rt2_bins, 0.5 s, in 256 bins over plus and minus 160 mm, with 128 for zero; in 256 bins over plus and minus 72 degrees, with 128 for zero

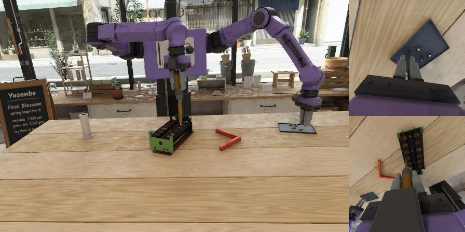R 486 -47 251, 0 0 -100, -59 -81 0, 30. L 507 508 40, 0 0 -100, -98 -18 0, 12. Base. Camera 1412 -186 475, -93 12 -35, 14 99 -6

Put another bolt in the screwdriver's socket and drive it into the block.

0 128 129 121 128 128 128 255 128 128 128 128 128 128 223 128 128 128
